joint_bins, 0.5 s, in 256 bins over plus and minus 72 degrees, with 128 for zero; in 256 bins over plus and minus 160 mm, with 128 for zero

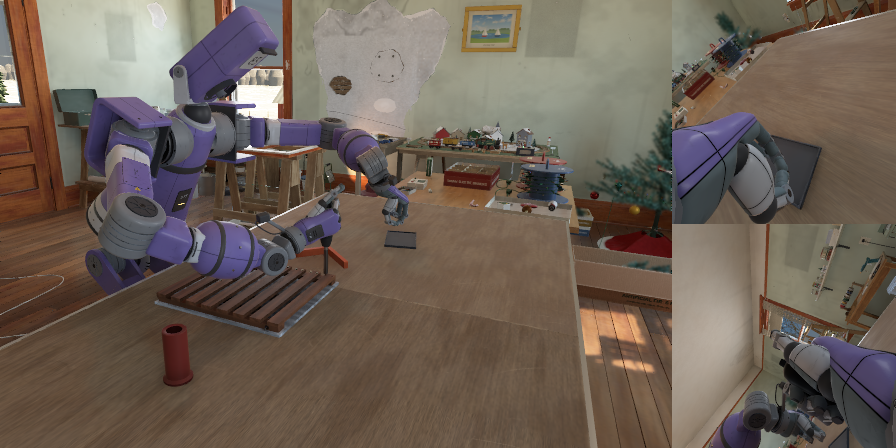R joints 98 46 -99 105 66 43 94, 490 23 965, -22 91 35, 97 18 16, 0, tips 67 95 80, 21 35 77, 5 29 63, -11 27 58. L joints 121 52 -98 99 56 -95 114, 564 315 825, -3 -5 -100, -41 -91 6, 0, tips 17 -40 106, 19 -52 108, 7 -45 63, -10 -43 56. Torso joints 321. Base. Camera 970 -969 1237, -40 87 -29, 90 43 2

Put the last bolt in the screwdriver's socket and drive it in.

127 128 128 127 128 129 128 0 128 128 128 128 128 128 128 128 128 128 128 128 130 137 126 138 123 147 99 1 128 128 128 128 128 128 128 128 128 128 128 128 130 128 128 128
